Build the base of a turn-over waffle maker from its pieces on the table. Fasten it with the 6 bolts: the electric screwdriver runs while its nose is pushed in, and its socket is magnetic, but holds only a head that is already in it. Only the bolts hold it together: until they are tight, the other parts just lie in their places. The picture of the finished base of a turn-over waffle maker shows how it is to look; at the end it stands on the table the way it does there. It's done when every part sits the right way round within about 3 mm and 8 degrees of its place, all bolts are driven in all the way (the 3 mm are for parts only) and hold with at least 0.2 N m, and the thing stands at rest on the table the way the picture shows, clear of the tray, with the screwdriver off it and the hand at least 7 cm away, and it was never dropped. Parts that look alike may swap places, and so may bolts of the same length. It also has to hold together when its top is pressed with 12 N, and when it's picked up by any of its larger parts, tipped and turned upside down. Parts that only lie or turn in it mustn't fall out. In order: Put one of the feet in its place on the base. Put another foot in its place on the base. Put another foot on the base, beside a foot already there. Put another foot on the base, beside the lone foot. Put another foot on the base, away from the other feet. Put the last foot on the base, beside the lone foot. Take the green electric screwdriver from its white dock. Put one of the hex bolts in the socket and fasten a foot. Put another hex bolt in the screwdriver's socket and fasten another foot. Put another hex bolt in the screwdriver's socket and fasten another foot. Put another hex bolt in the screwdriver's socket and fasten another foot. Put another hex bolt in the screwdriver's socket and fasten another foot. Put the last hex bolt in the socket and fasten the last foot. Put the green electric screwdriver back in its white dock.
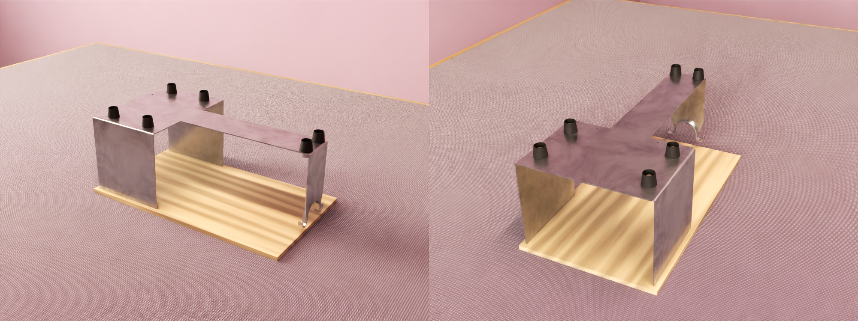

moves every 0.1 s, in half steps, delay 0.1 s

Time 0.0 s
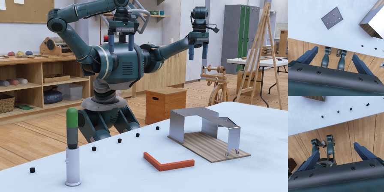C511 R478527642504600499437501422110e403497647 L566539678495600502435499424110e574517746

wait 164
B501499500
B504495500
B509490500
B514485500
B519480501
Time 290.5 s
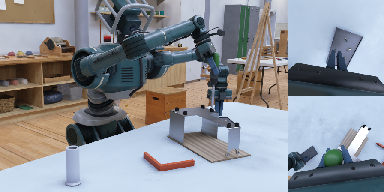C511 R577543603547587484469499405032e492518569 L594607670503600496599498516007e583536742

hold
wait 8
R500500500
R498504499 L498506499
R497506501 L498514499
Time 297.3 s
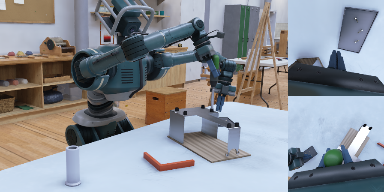C511 R577545603548586484469500405032e491520569 L590596653481596478598519495002e585536736

L480464399462524526500
L481464397463524524500
L477470396461524523500
L474474393457522522500
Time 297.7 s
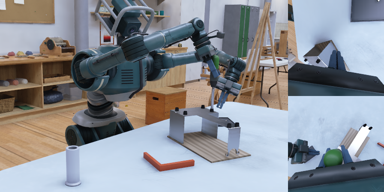C511 R577545603548587484469500405032e491520569 L586588632458582460590532470002e589537723

R500510500 L474478393458520520500
L475480391456518519500
L473482388456516519500e503544421
R502508501 L475482389455514517500
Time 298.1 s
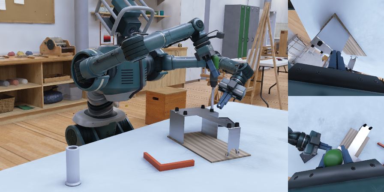C511 R577546603548586484469500405032e491520569 L580582608439559447578532446002e592545707

L478482392453512516500
L484486394453510516500
L487490399453508514500
L484496407455506515500
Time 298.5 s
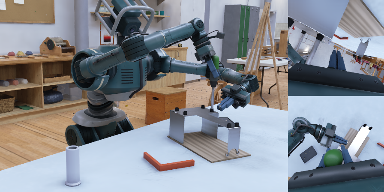C511 R577546603548587484469499405032e491520569 L575578585428530438568519430002e589556688

R502508501 L484506421462504513500
R500510500 L486516439470502509500
L492520461482500505500
L496522480491500503500
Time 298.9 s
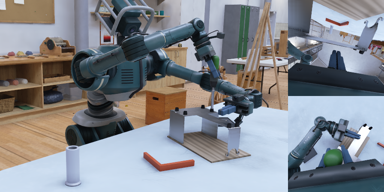C511 R577546603548586484469499405032e491520569 L572579568424505436564504424002e580566669

R502510501 L499520491
L499516497
hold
hold
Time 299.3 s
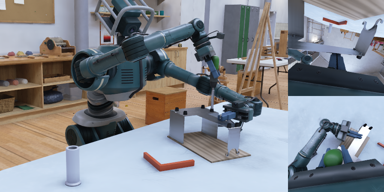C511 R577546603548587484469499405032e491520569 L571583565424501436564502424002e576568664

hold
R500510500
hold
hold
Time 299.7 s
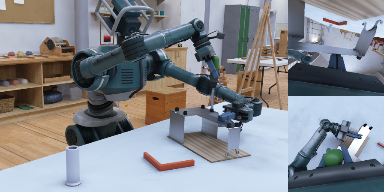C511 R577546603548586484469499405032e491520569 L571583565424501436564502424002e576569664

R502510501
hold
hold
hold
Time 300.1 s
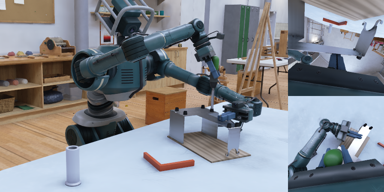C511 R577546603548586484469499405032e491520569 L571583565424501436564502424002e576568664

hold
hold
hold
hold
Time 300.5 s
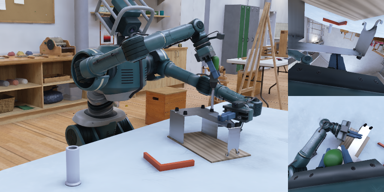C511 R577546603548587484469499405032e491520569 L571583565424501436564502424002e576568664

hold
R500508500
hold
hold
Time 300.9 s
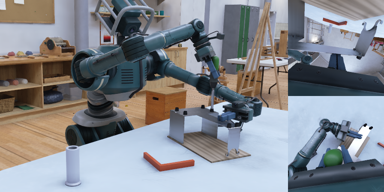C511 R577546603548586484469499405032e491520569 L571583565424501436564502424002e576568664

hold
hold
hold
hold
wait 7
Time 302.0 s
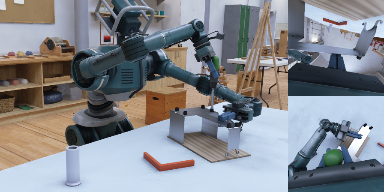C511 R577546603548586484469499405032e491520569 L571583565424501436564502424002e576568664

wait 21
R500506500 L501504498
R500504500 L501508498
R500500500 L501508498
R502496501
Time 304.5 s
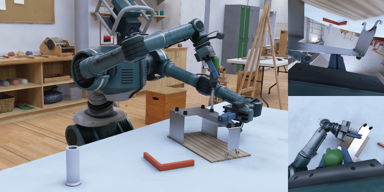C511 R577546603548586484469499405032e491520569 L572583565423500436564501424002e576569663

R502490501
R500476500
R499468497
R500474494
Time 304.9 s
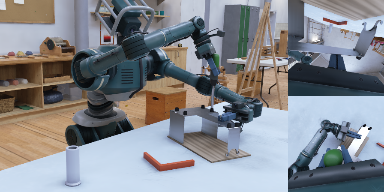C511 R577543603547587484469499405032e492519570 L572583565423500436564501423002e575569663

R502472482
R499462464
R498460441
R501466420
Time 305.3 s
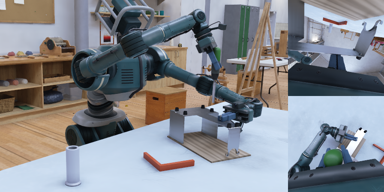C511 R577536598547587484469499405032e490517570 L572583565423500436564501423002e575569663

R503480406
R502494404
R501508408
R502518417
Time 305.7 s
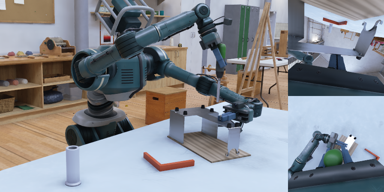C511 R578533578547587484469499405032e486517565 L572583565423500436564501423002e575569663

R504526436
R503526459
R500520481
R498514493
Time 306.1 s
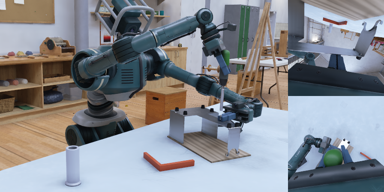C511 R578538566547587484469499405032e483521561 L572583565423500436564502423002e575569663

hold
R500502500
hold
hold
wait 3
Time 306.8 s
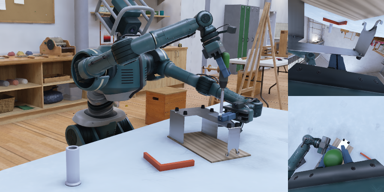C511 R578540566547587484469499405032e483522560 L572583565423500436564501423002e575569663

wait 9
R499504497
R497508497
R499510497
R501508498
R501508498
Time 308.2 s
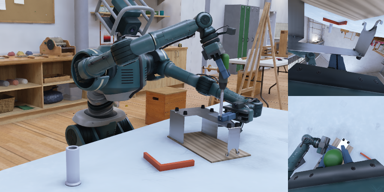C511 R578541566547587484469499405032e482523560 L572583565423500436564501423002e575569663

R499508497
R499510497
R501514498
hold
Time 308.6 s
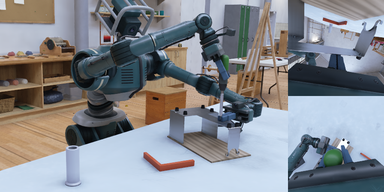C511 R578542566548586484469499405032e482524559 L572583565423500436564501423002e575569663

R501512498
hold
hold
hold
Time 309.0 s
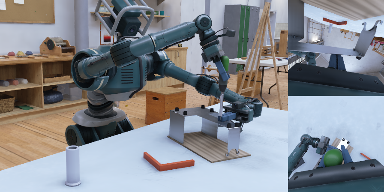C511 R578543565548586484469499405032e482524559 L572583565423500436564501423002e575569663

hold
R501506498
R501504498
R501504498
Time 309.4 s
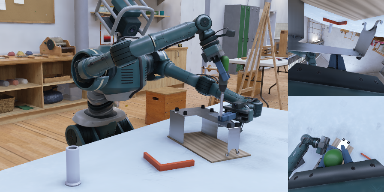C511 R578543566548586484469500405032e482524559 L571583565423500436564501423002e575569663

R501502498
hold
hold
hold
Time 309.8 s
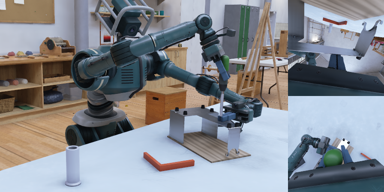C511 R578542566548586484469500405032e482524559 L572583565423500436564501423002e575569663

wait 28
L501508498501498498515
L501508498501498498513
hold
hold
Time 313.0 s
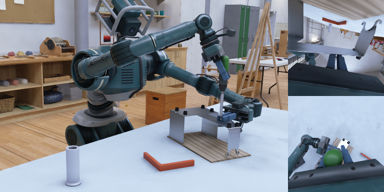C511 R578543566548587485469500405032e482524559 L572583564424500435565501424012e576569663

hold
R501498498 L501504504503502499500
R503492499 L503500509
R502482501 L508492520501502492500
